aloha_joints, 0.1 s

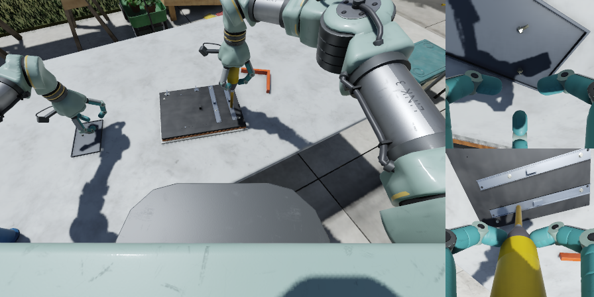R joints 95 3 -108 50 -104 95 -130, 628 -32 901, 0 -1 -100, 83 -55 1, 28, tips 0 -23 131, 18 10 132, -19 10 132. L joints 60 57 -62 69 -127 94 50, 546 469 794, 10 -14 -99, 34 94 -9, 43, tips 0 30 132, 26 -15 133, -26 -15 132. Torso joints 334. Base. Head 0 59. Camera 96 3 1353, 52 0 -86, 0 -100 0
[1.039, 0.995, -1.080, 1.197, -2.217, 1.638, 0.864, 0.30, 0.000, 0.030, 0.132, 0.026, -0.015, 0.133, -0.026, -0.015, 0.132, 1.662, 0.045, -1.891, 0.868, -1.812, 1.665, -2.273, 0.20, 0.000, -0.023, 0.131, 0.018, 0.010, 0.132, -0.019, 0.010, 0.132, 0.334, 0.000, 0.000, 0.000, 0.001, 1.021]

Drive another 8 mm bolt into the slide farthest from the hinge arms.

[1.038, 0.995, -1.080, 1.197, -2.217, 1.638, 0.864, 0.31, 0.000, 0.030, 0.132, 0.026, -0.015, 0.133, -0.026, -0.014, 0.132, 1.653, 0.046, -1.891, 0.873, -1.815, 1.656, -2.265, 0.09, -0.001, -0.002, 0.117, -0.003, -0.002, 0.115, 0.007, -0.008, 0.108, 0.334, 0.000, 0.000, 0.000, 0.002, 1.021]
